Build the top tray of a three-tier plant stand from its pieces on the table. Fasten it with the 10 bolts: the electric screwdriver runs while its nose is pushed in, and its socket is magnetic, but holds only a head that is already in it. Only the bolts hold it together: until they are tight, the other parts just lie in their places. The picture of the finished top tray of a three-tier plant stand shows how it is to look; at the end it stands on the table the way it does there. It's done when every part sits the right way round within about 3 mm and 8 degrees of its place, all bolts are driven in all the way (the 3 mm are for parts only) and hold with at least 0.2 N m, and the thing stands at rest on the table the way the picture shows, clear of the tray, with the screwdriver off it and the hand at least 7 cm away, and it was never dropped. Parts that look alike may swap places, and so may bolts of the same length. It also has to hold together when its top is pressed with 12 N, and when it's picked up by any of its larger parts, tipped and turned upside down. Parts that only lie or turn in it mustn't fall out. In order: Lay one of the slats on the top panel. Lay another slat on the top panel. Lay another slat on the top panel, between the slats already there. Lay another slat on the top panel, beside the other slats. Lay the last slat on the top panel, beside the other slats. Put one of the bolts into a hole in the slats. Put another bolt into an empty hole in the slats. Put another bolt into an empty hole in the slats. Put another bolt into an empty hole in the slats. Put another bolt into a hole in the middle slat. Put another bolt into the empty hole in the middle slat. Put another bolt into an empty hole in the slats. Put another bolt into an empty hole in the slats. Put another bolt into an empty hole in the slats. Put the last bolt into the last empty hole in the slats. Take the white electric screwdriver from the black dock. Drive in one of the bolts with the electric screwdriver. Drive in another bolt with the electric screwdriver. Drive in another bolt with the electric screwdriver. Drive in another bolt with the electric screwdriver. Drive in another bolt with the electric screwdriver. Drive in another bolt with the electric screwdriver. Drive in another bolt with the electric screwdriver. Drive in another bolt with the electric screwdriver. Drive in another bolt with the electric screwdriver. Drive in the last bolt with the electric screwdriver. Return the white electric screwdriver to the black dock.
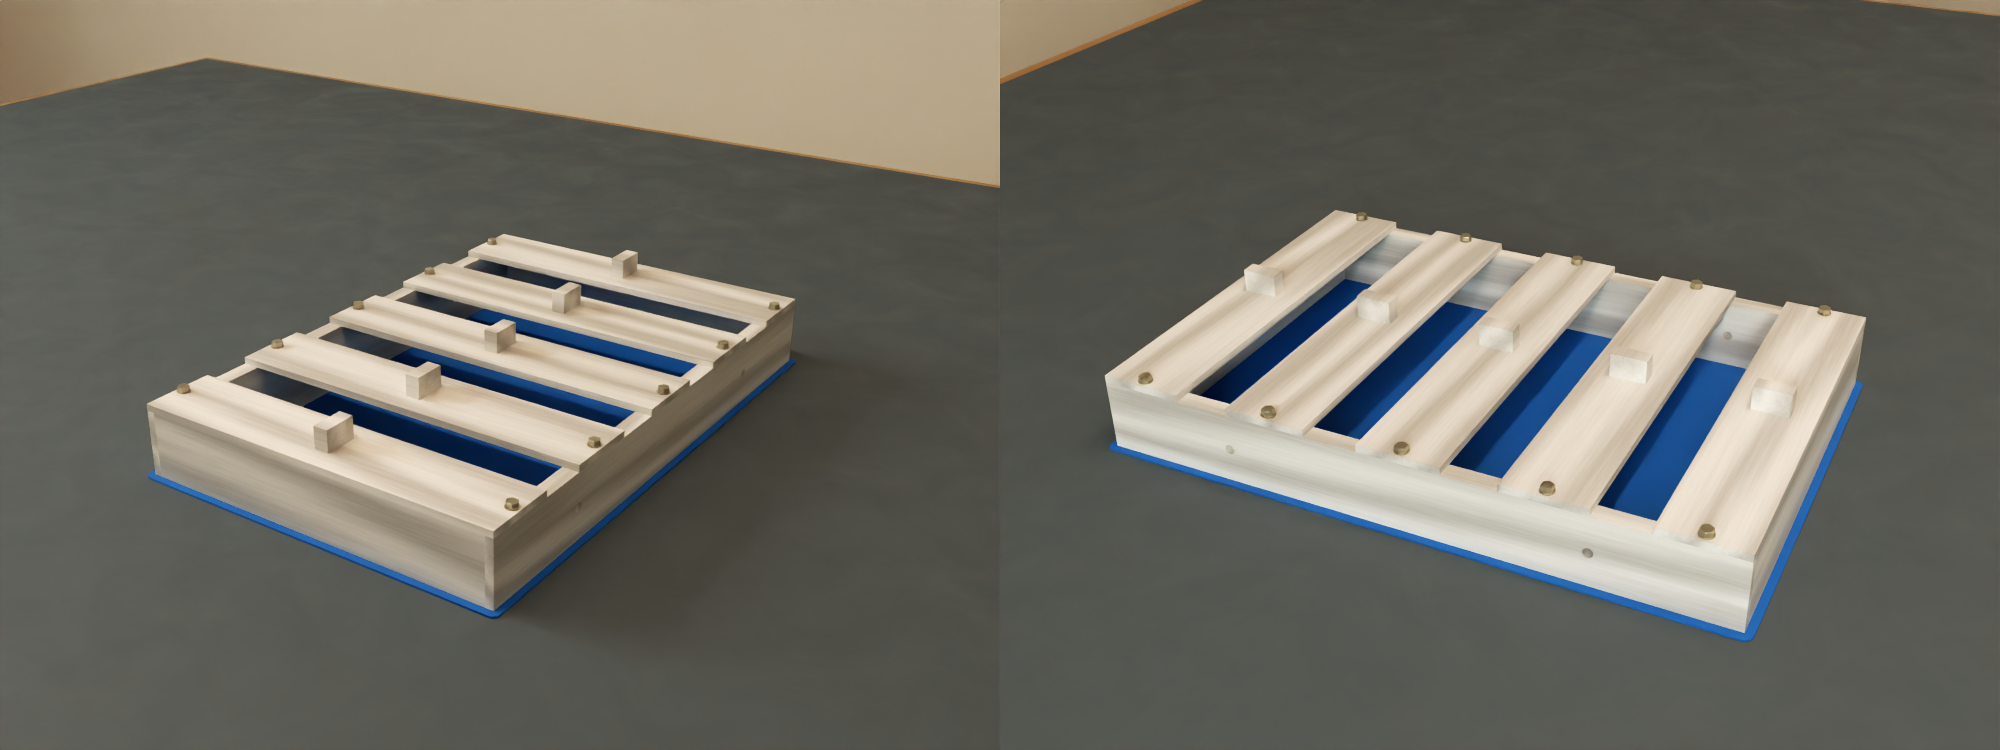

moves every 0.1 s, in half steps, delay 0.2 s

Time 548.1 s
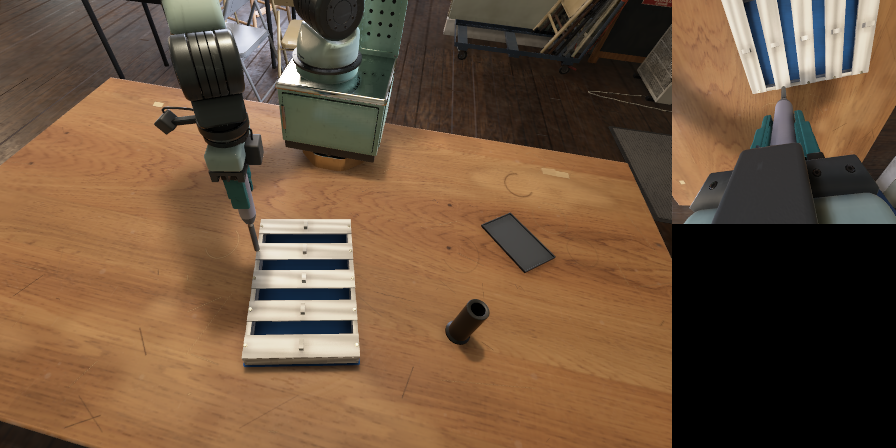C552 R463610351500600500503500400031e447501413

R504504502
R502504504
R500504506
R498504504
R500504500
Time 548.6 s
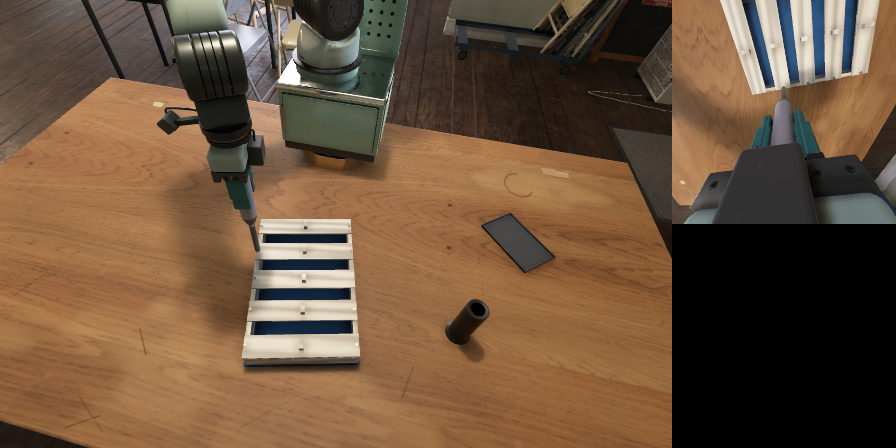C552 R464610351500600499503499400031e447500413

R500502498
R500504500
hold
R500506500
R500508500
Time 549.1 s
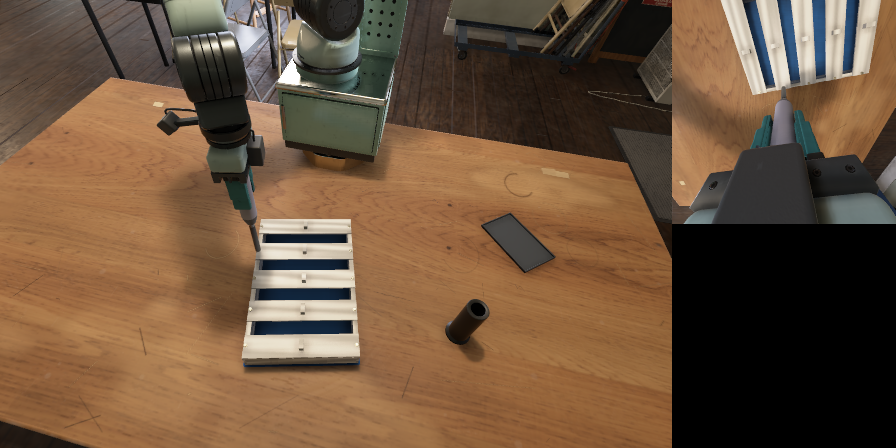C552 R464611351500600499503499400031e447501413

R500510500
hold
R500508500
hold
hold
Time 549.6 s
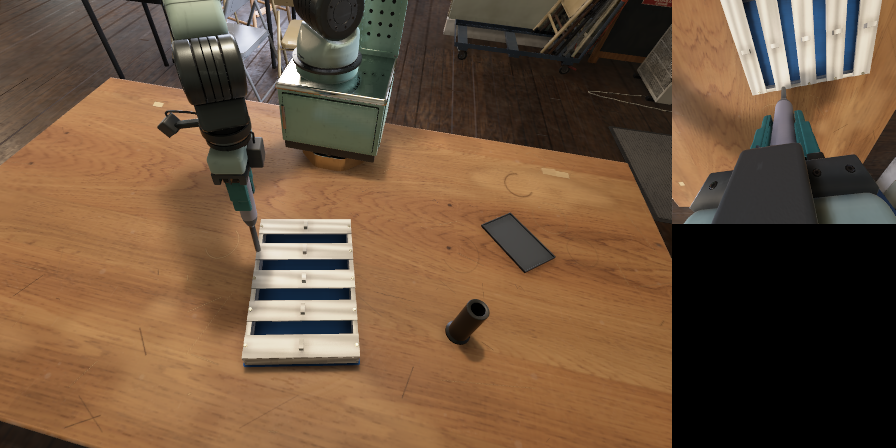C552 R464612351500600499503499400031e447501412

hold
hold
hold
hold
hold
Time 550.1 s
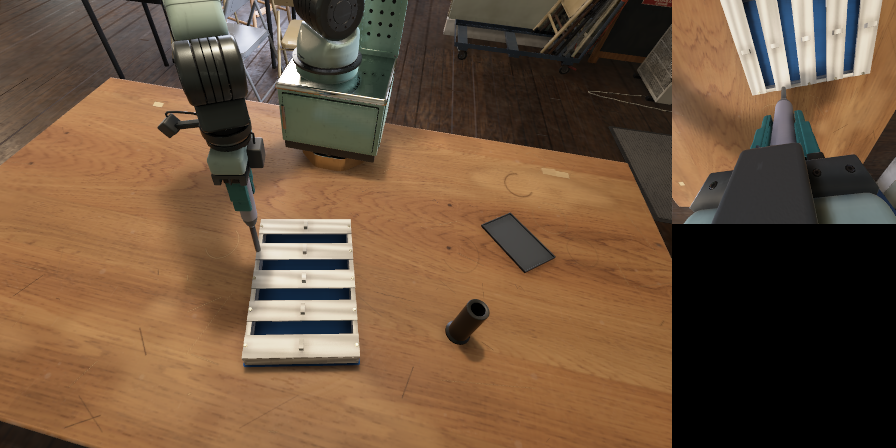C552 R464612351500600500503500400031e447501412

R500508500
hold
R502508500
hold
R500508502
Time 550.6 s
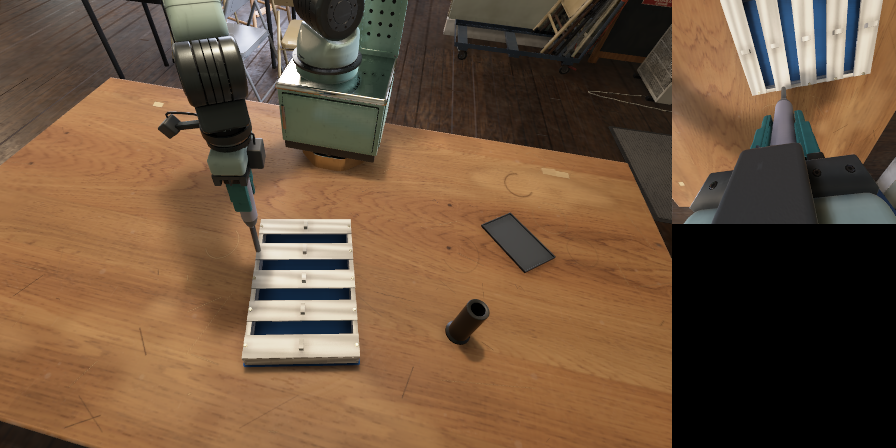C552 R464612351500600500503500400031e447501412

hold
hold
hold
hold
hold
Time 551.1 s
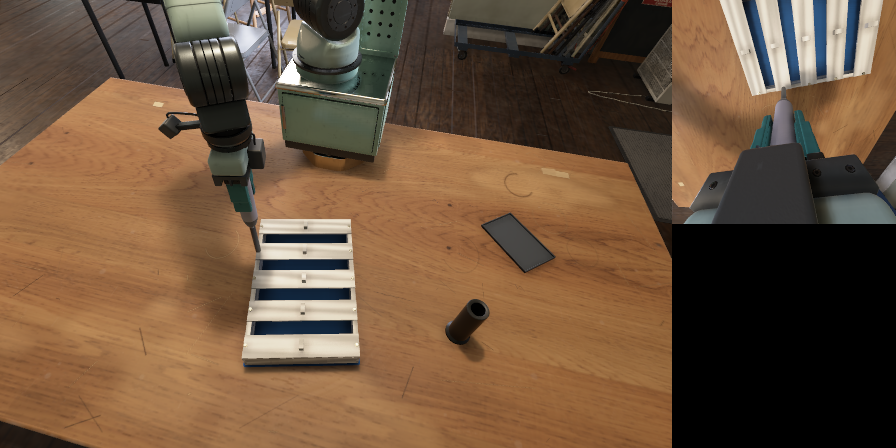C552 R464612351500600499503499400031e447501412

R500508500
hold
hold
hold
hold
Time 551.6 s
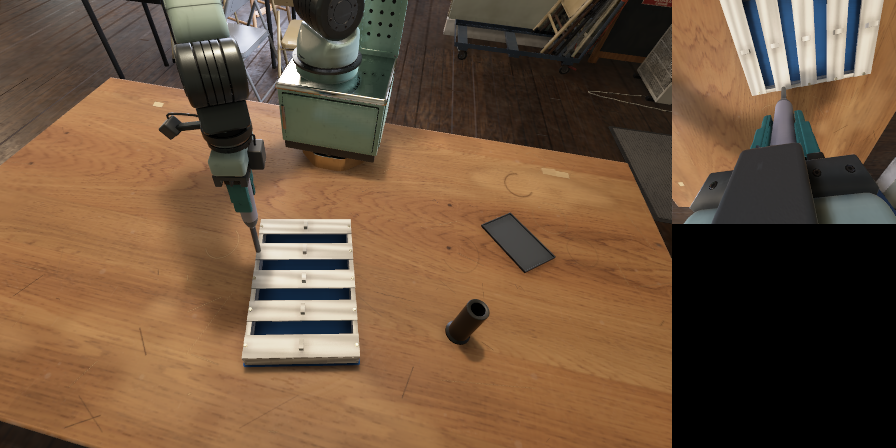C552 R464613351500600500503500400031e447501412

hold
hold
hold
hold
R500508502
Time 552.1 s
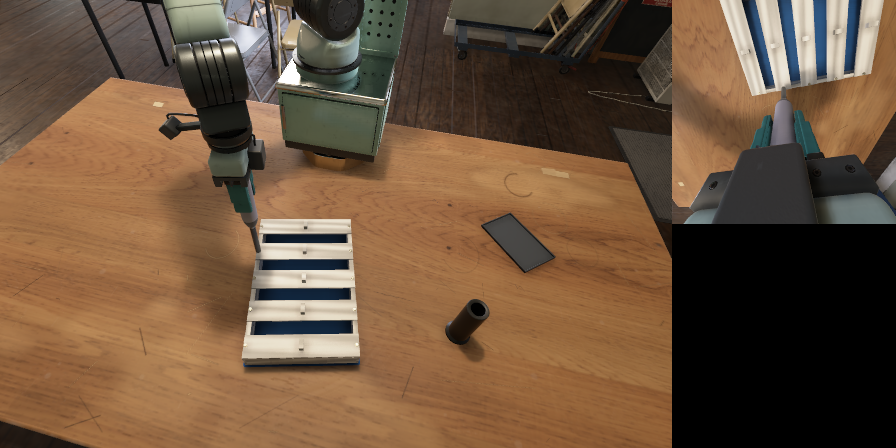C552 R464613351500600500503500400031e447502412

hold
hold
hold
hold
hold
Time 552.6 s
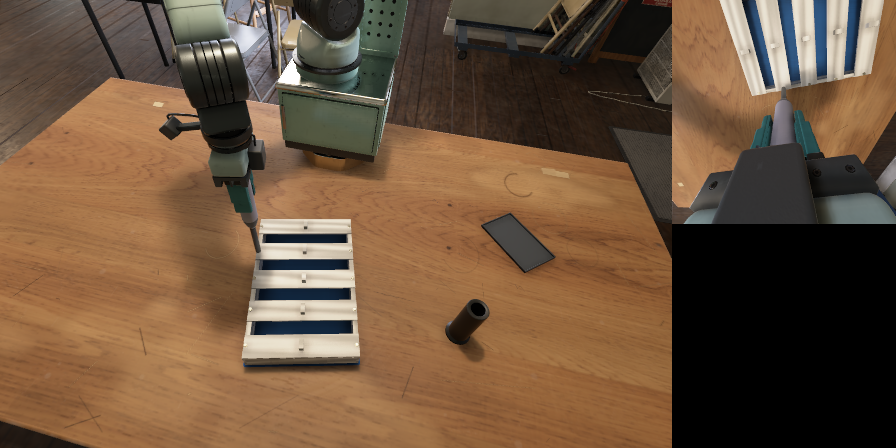C552 R464613351500600499503499400031e447502412

hold
hold
R500494500
R500468500
R500456500
R500468500
R500488500
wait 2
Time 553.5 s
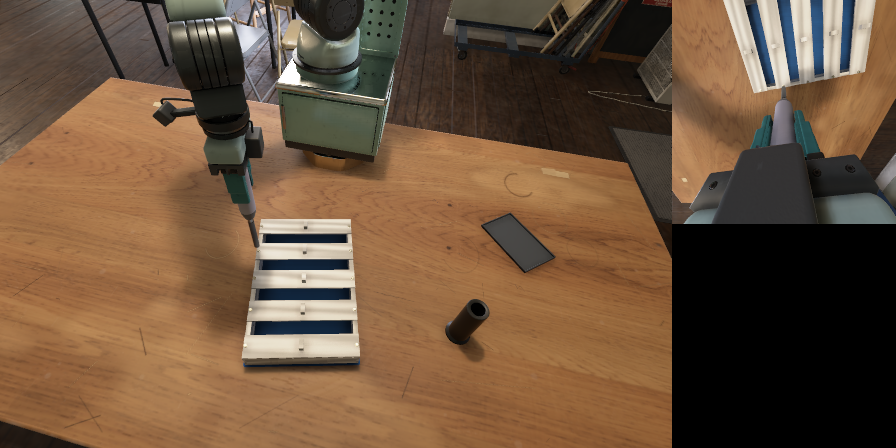C552 R464607351500600499503499400031e448499415

hold
hold
hold
hold
hold
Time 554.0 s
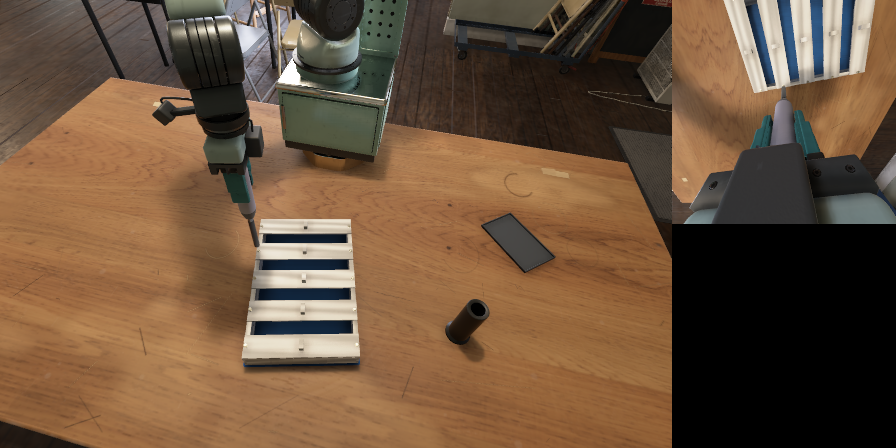C552 R464607351500600499503499400031e448499415

hold
hold
hold
hold
hold
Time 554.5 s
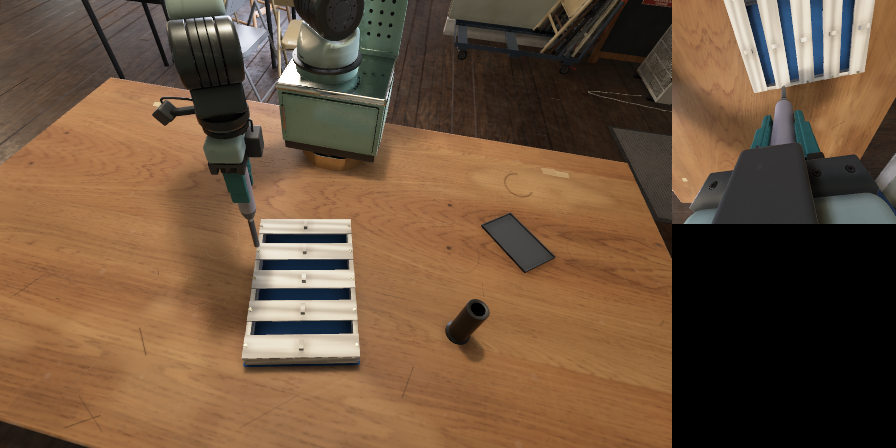C552 R464607351500600499503499400031e448499415

hold
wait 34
R500500494
R500500486
R502502468
R502504448
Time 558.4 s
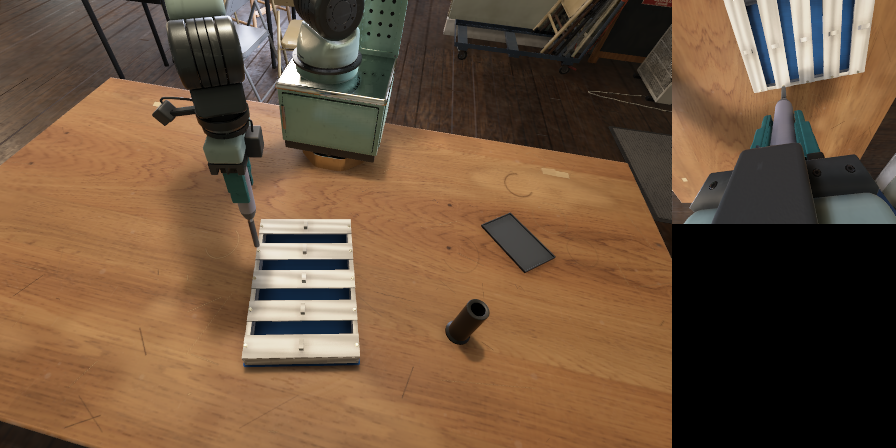C552 R464607350500600499503499400031e448499414

R501506438
R502506442
R502504452e494530468
R500502466
R500502484
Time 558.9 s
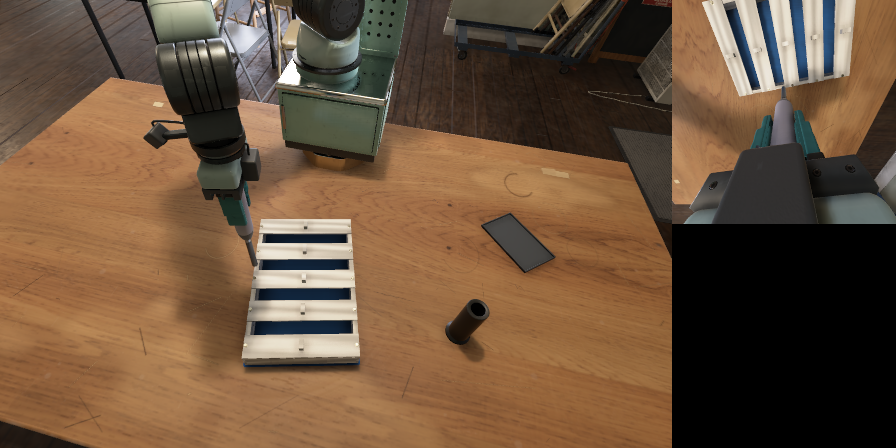C552 R464608337500600500503500400031e447507404

R500502494
R500504498
R500504500
R500504500
R500504500
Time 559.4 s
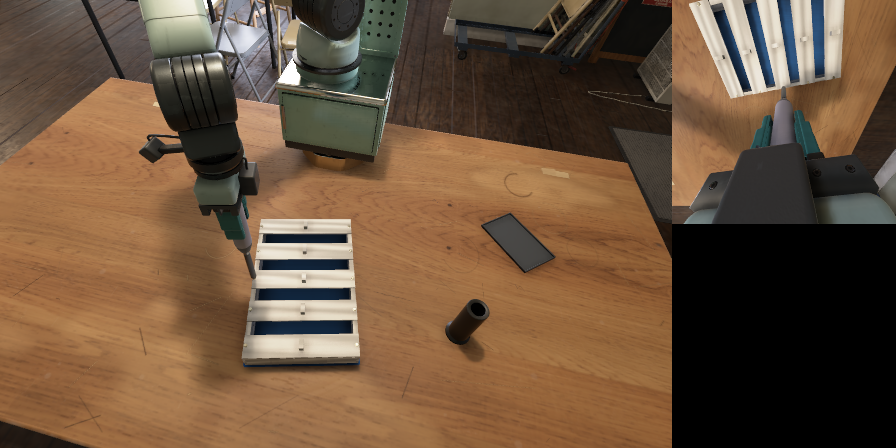C552 R464609334500600499503499400031e447508402

R498502500
R496502500
R496500498
R500500496
R502500498
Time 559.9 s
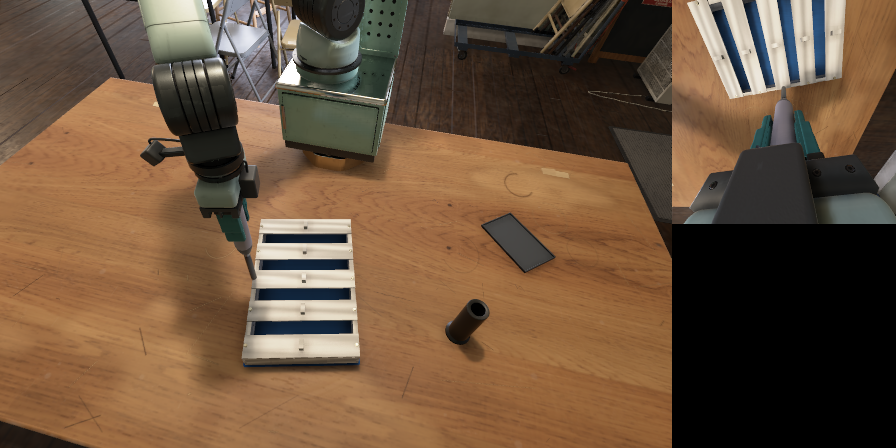C552 R464610334501600500503500400031e446509402

R504502500
R502502502
R502502504
R498502504
R496502504
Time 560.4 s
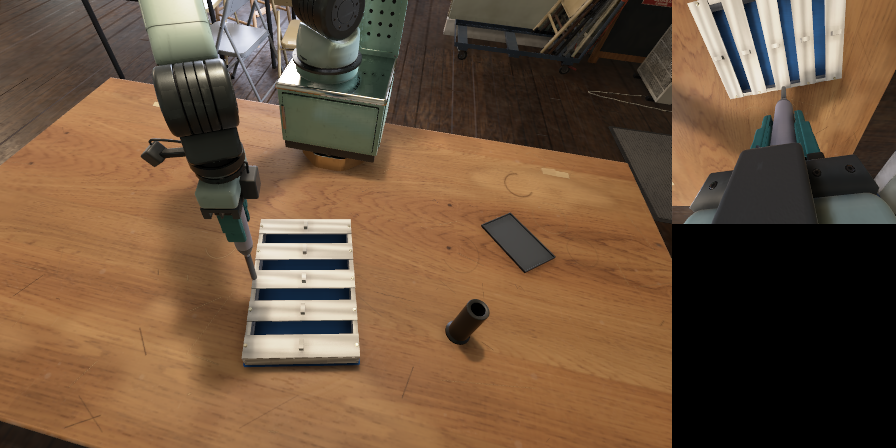C552 R464610334500600500503500400031e447509402

hold
R496504498
R498504498
R500504498
R502502500
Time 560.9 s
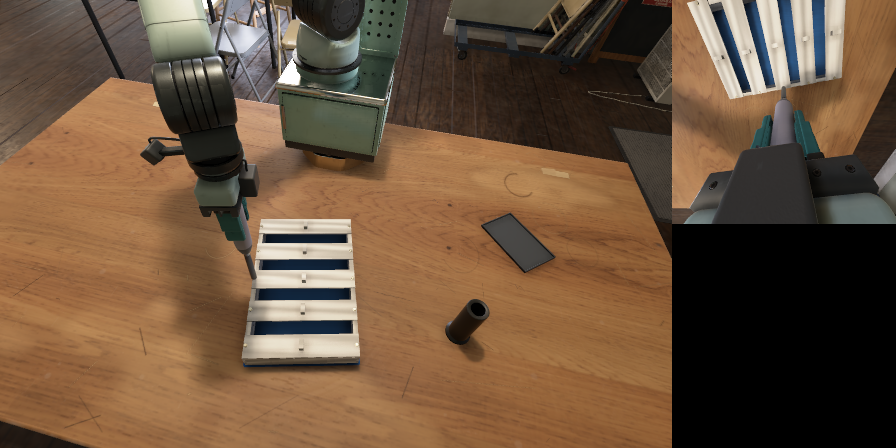C552 R464611334501600499503499400031e446509402

R502504500
R500506500
R500508500
R500508500
R500508500
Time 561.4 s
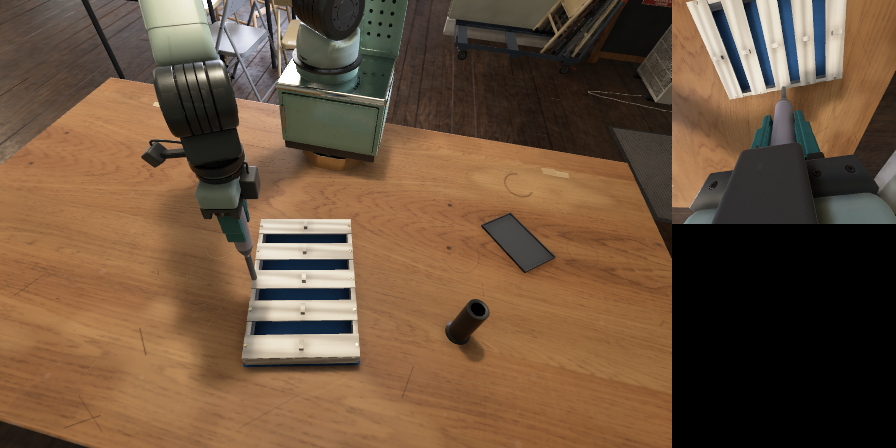C552 R464611334500600499503499400031e446509402

R500508500
R500508500
hold
hold
hold
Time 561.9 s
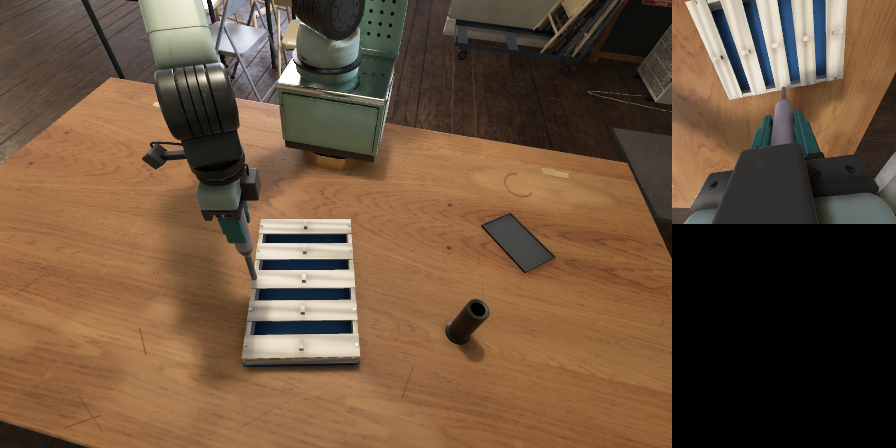C552 R464612334500600500503500400031e446509401

hold
hold
hold
R500508500
hold
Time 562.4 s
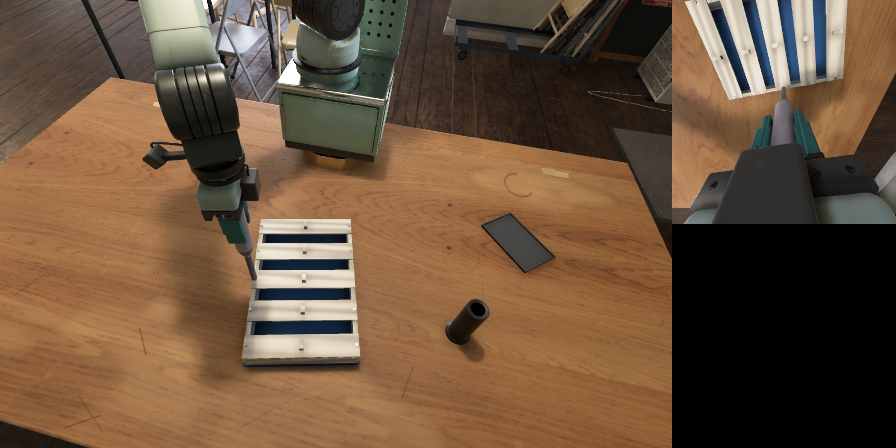C552 R464612334500600500503500400031e446509401

R500508500
hold
R500508500
hold
hold
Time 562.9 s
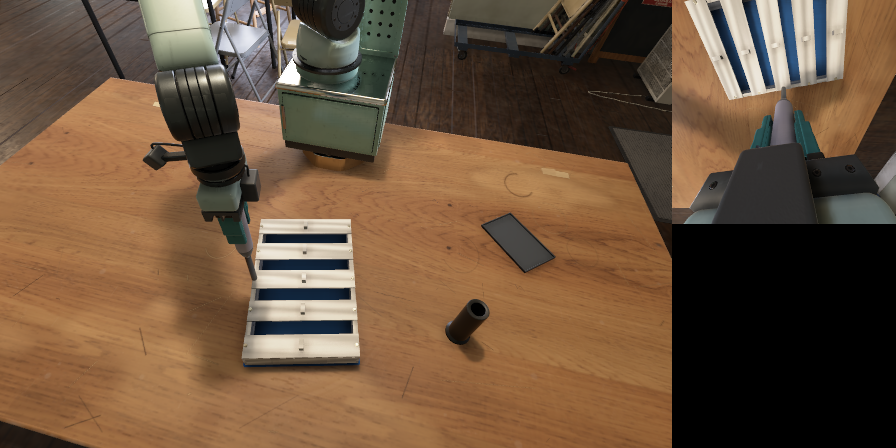C552 R464612334500600500503500400031e446510401

hold
R500508500
hold
R502508500
hold
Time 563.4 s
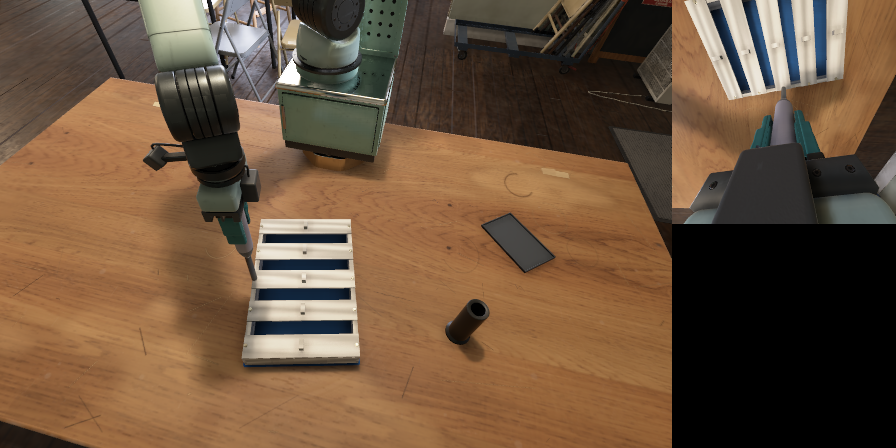C552 R464612334500600500503500400031e446510401

hold
R500508500
hold
hold
hold
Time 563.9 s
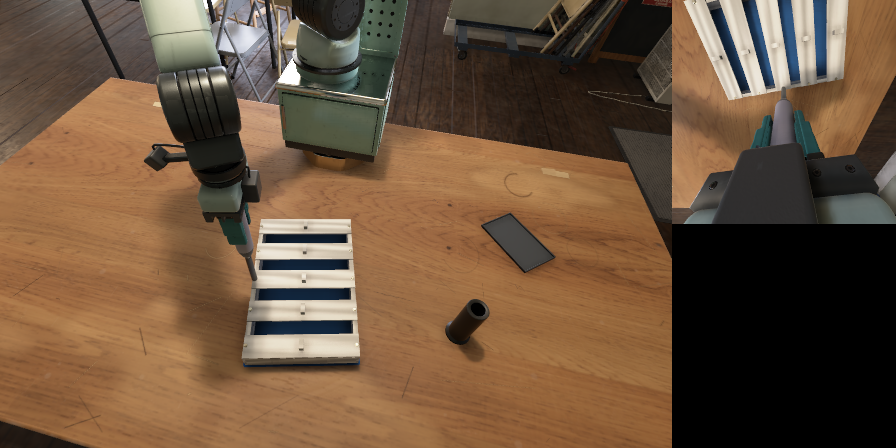C552 R464613334500600500503500400031e447510401

hold
hold
hold
R500508500
hold
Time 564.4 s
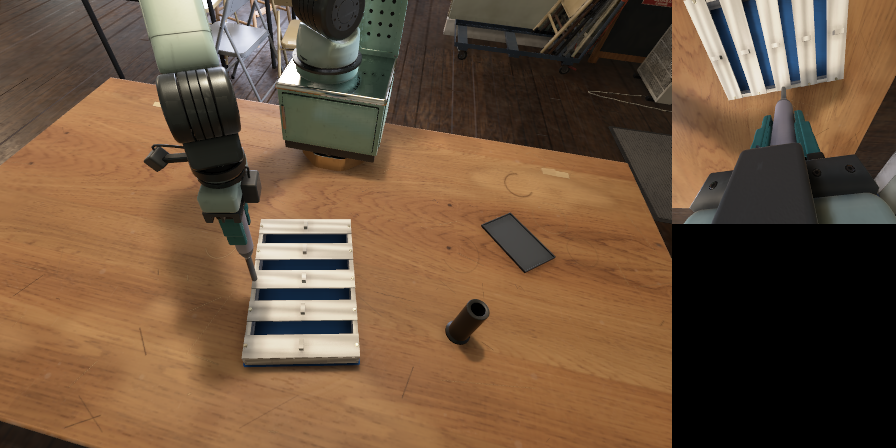C552 R464613334500600500503500400031e446510401

hold
hold
hold
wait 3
R500498502
R500472500
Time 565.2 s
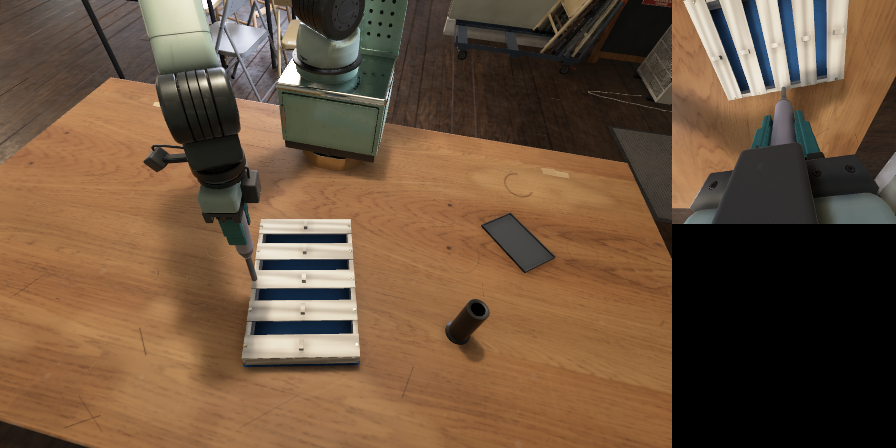C552 R464613334500600500503500400031e446510401

R500456500
R500464500
R500484500
R502496500
hold
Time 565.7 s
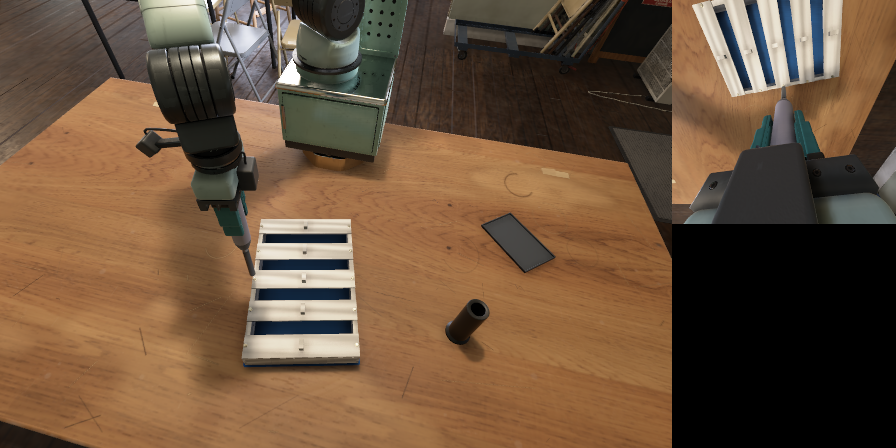C552 R464607334500600499503499400031e447507403

hold
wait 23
R500498498
R500500490
R500502478
R500504458
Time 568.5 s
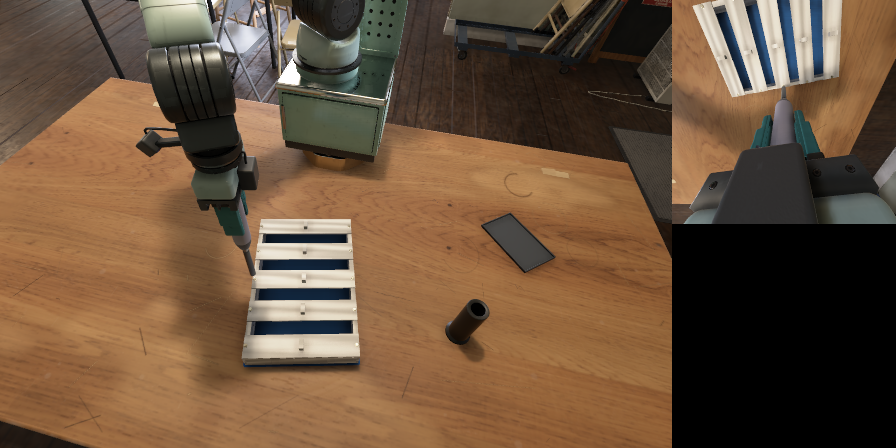C552 R464607333500600499503499400031e448507403

R502504444
R501504440
R502506448
R502504460
R500502474
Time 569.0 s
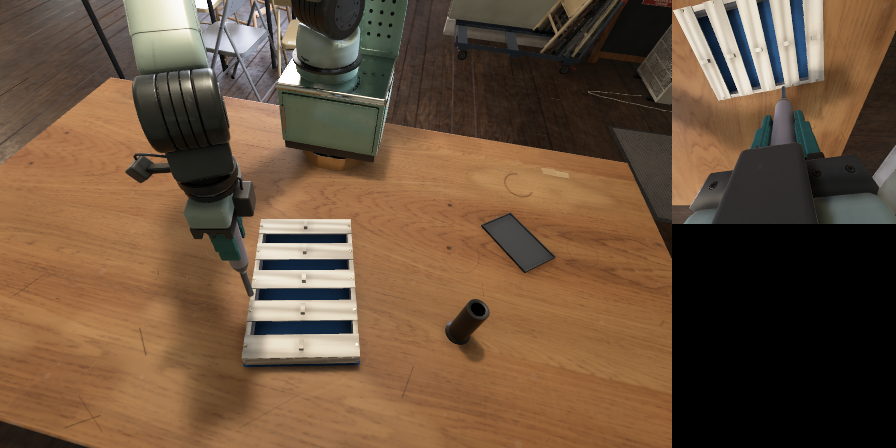C552 R465608321500600500503500400031e449514394

R500502488
R498504498
R500506500
hold
R500504500
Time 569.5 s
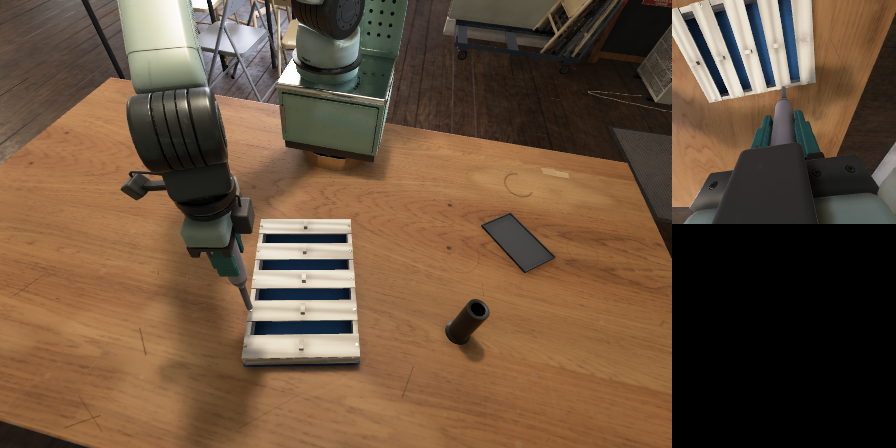C552 R465609318500600499503499400031e450517391

R500502500
R500504498
hold
hold
R502502500
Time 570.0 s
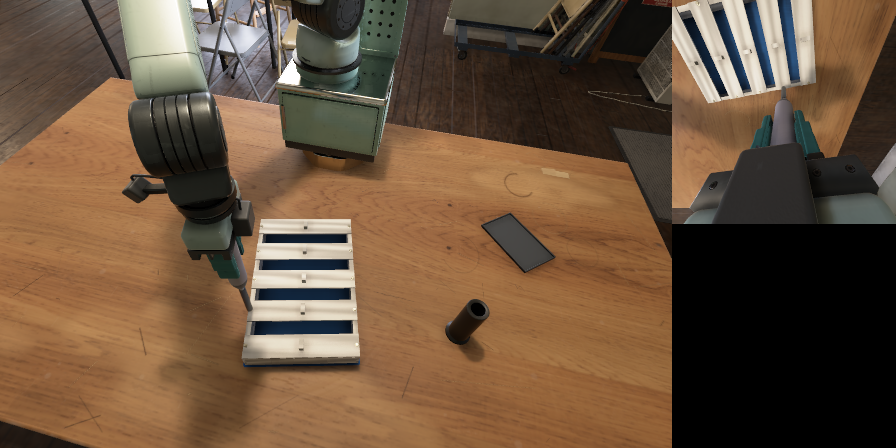C552 R465610318500600499503499400031e450517391

R502502502
R502502504
R498502504
R496504504
R496504500
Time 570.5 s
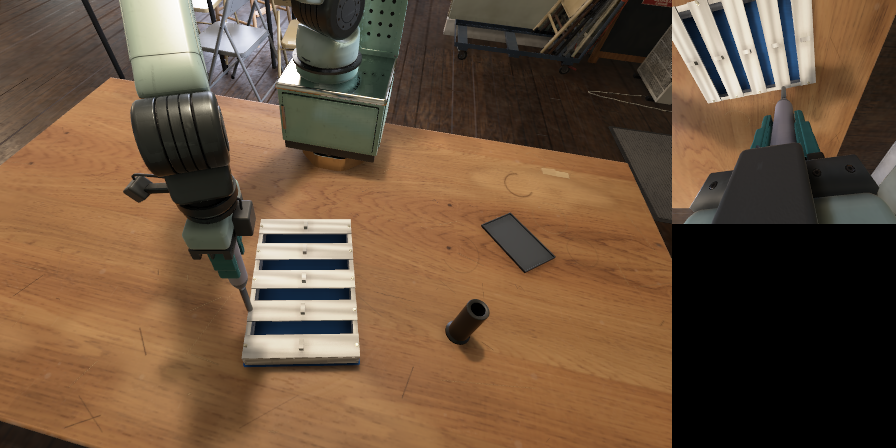C552 R465610318500600499503499400031e450517391

R496504498
R498504496
R500504496
R502504498
R500504502
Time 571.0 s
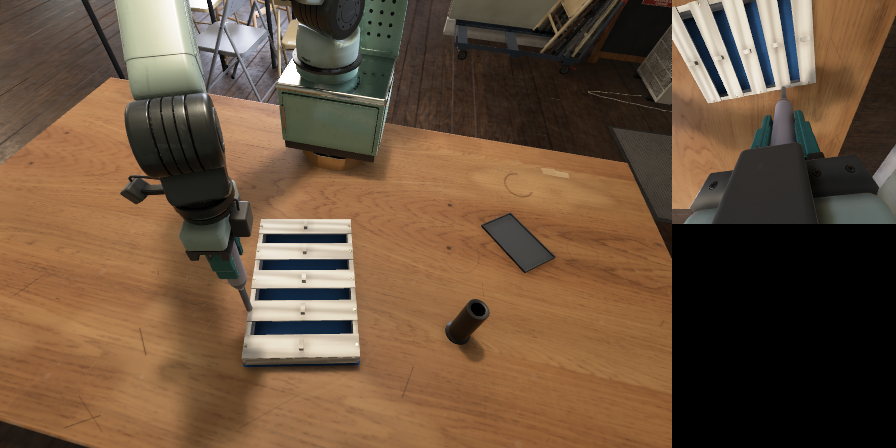C552 R464610317500600500502500400031e449518390

R500506502
R500508502
R500510500
R500510500
R500510500
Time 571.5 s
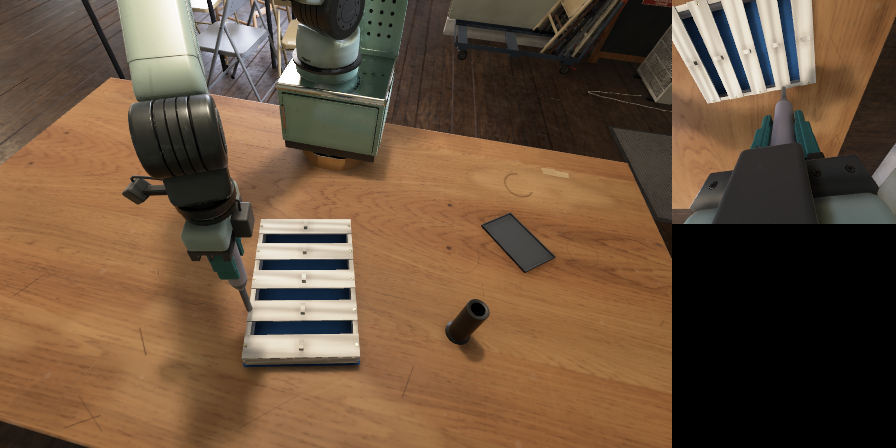C552 R465611318500600499503499400031e449518391

R500508500e494510496
R500510500
hold
hold
hold
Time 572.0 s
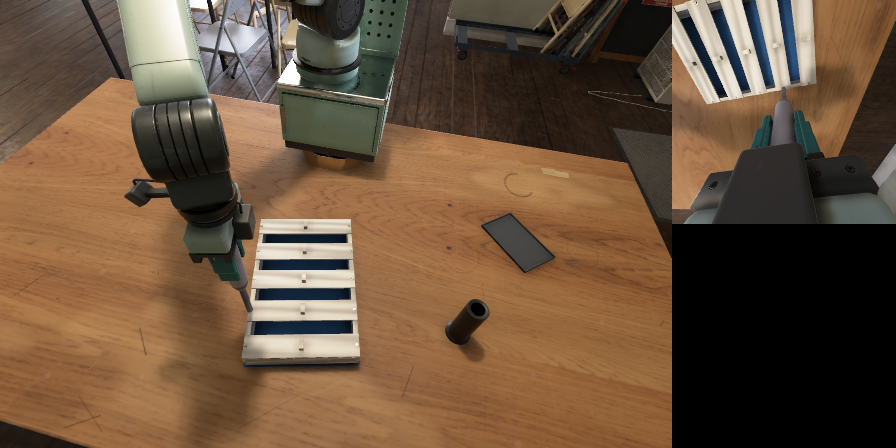C552 R465612318500600499503499400031e449519390

hold
hold
hold
hold
R500508500
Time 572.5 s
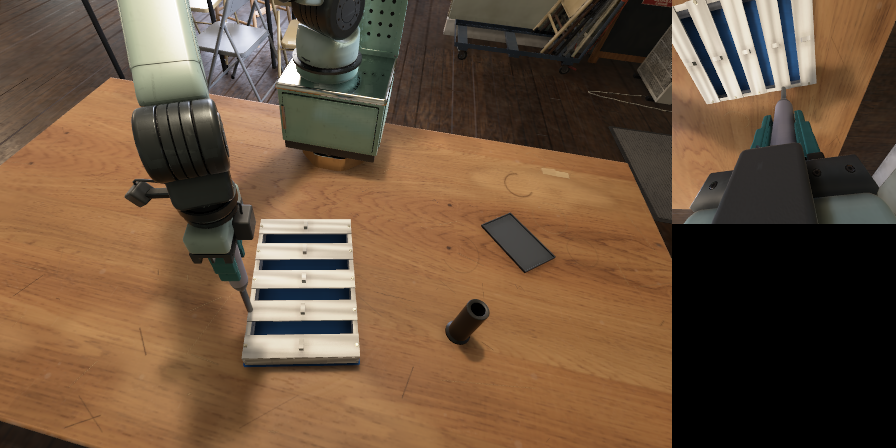C552 R465612318500600499503499400031e449519390

hold
R500508500
R500508500
hold
R500508500
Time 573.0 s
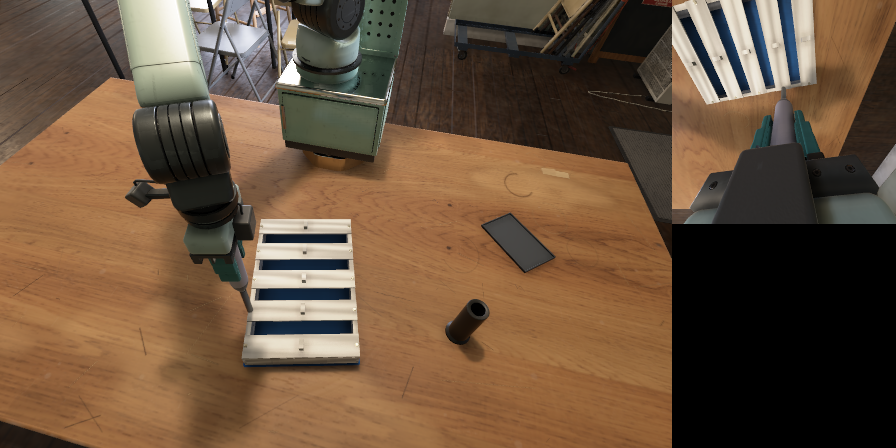C552 R465612318500600499503499400031e449519390

hold
R500508500
hold
R500508500
hold
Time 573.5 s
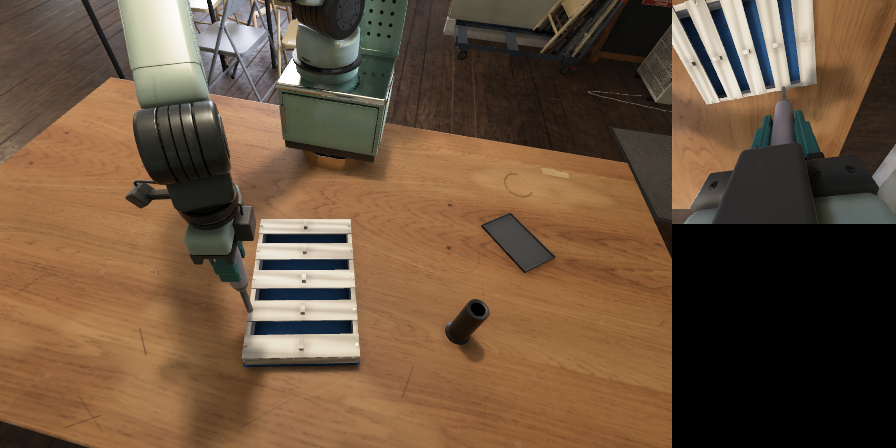C552 R465612317500600500503500400031e449519390

R500508500
hold
R500508500
hold
R500508500
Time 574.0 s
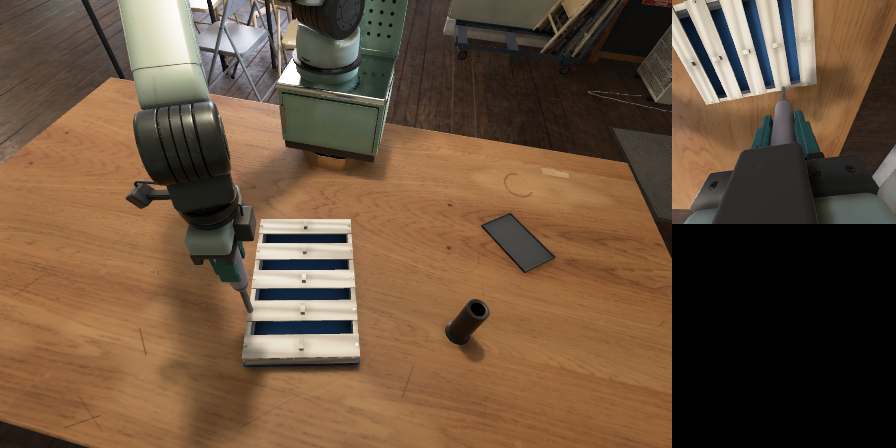C552 R465612317500600500503500400031e449519390

hold
R500508500
hold
R500508500
hold
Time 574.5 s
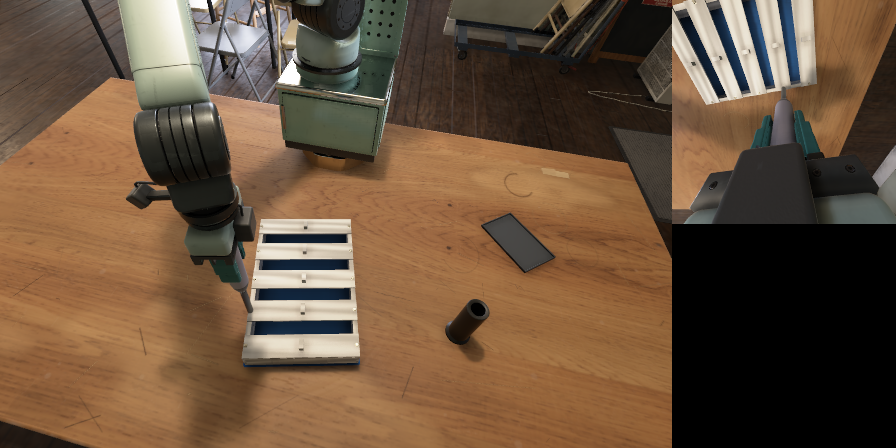C552 R465613317500600500503500400031e449519390

hold
R500508500
hold
hold
hold
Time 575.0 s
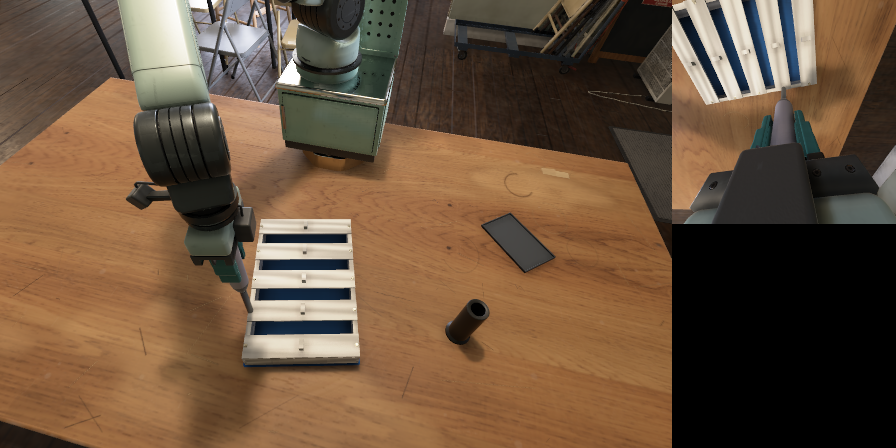C552 R465613317500600500503500400031e449519390

hold
R500504500
R500482500
R500458500
R500460500
R500474500
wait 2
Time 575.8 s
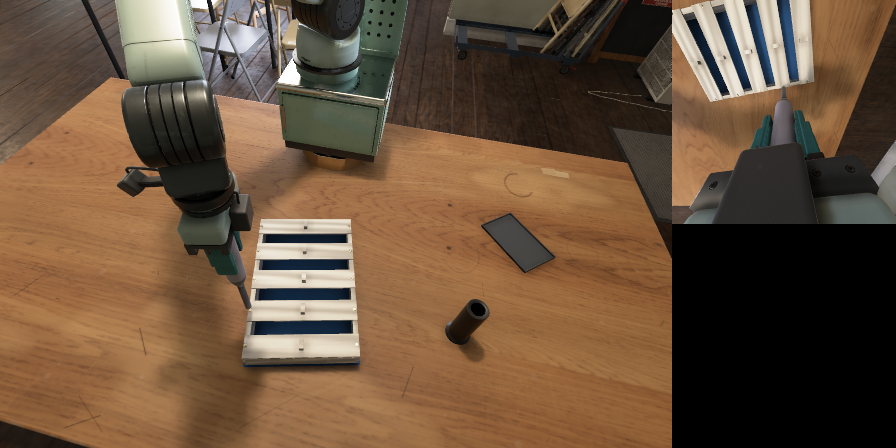C552 R465607318500600499503499400031e449516392

hold
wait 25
R500500492
R500500482
R500502462
R502504446
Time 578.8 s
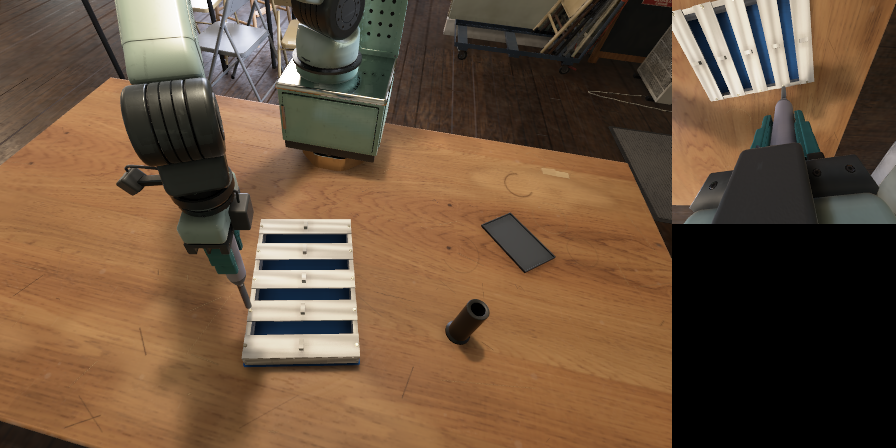C552 R465607316500600499502499400031e450517390

R501506440
R502506444
R500504458
R500502472
R500502486
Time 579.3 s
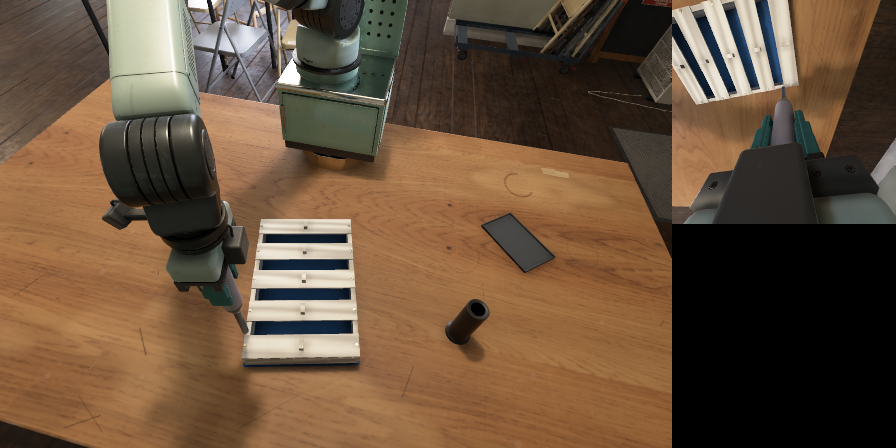C552 R465608303500600500502500400031e454527381

R500504496
R500504500
R500504500
R500504500
R500504500
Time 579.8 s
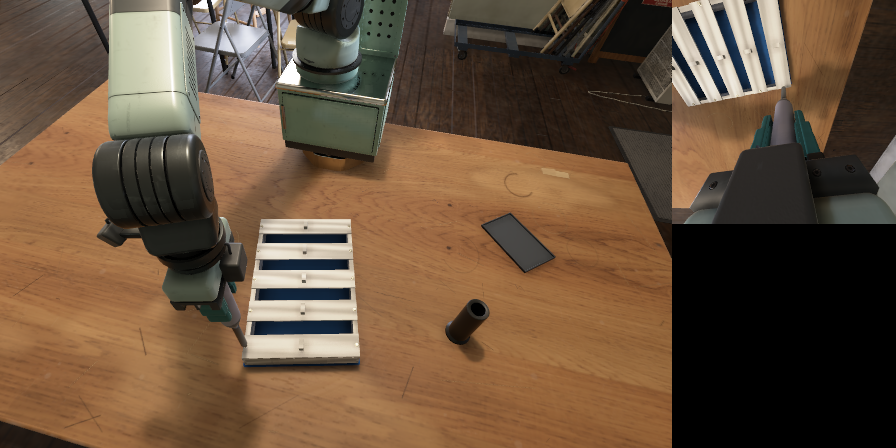C552 R465609301500600499503499400031e455529379

R500502498
R500502496
hold
R502502500
R502502504
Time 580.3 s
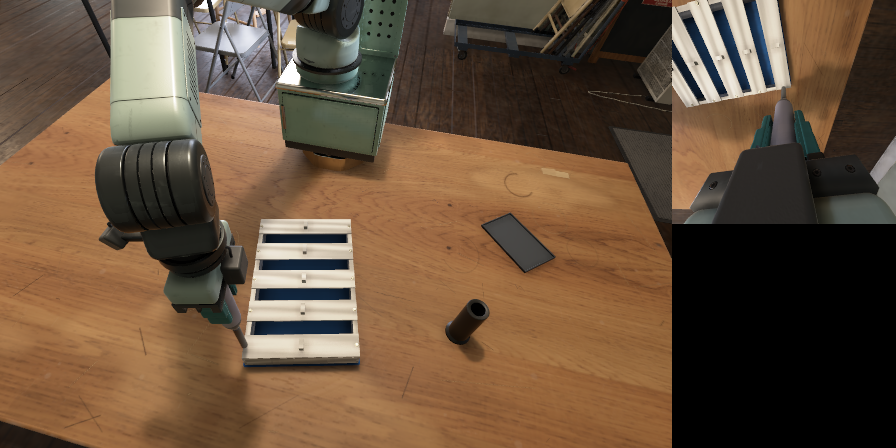C552 R465610301500600500503500400031e455529379

R502502506
R498502504
R496502502
R496498500
R496500498
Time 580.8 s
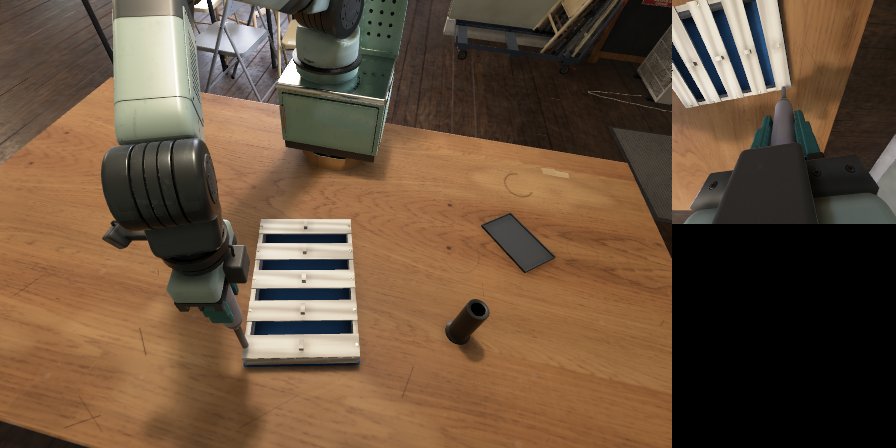C552 R465611301500600499503499400031e455529380

R498500496
R500500496
R502500498
hold
R500502502
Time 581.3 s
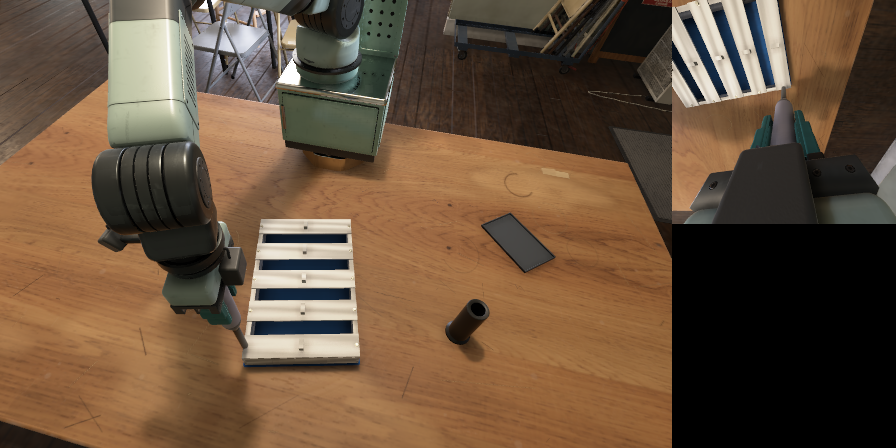C552 R465611301500600500503500400031e455530379

R500504502
R500506500
R500508500
R500510500
R500510500
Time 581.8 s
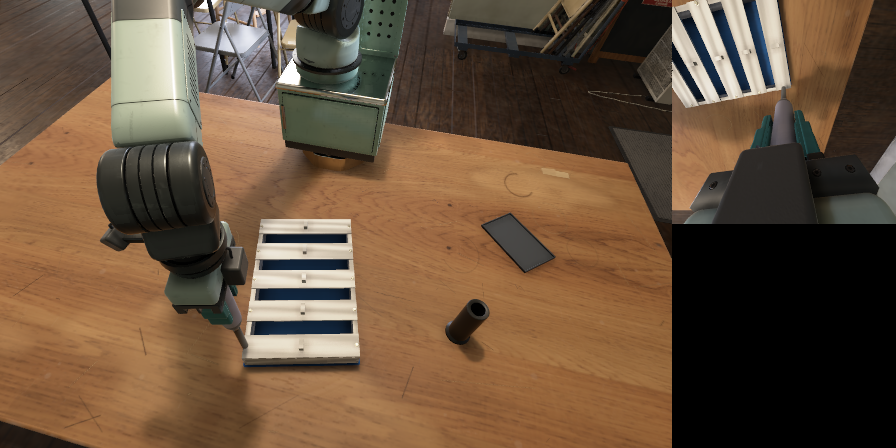C552 R465611301500600499502499400031e455530379

R500510500
R500510500
hold
hold
hold
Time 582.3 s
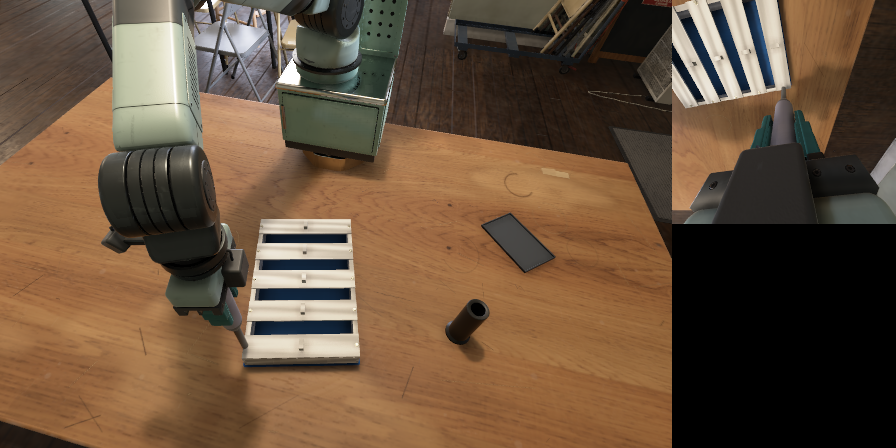C552 R465612301500600500502500400031e455530379

hold
hold
hold
R500508500
R502510500
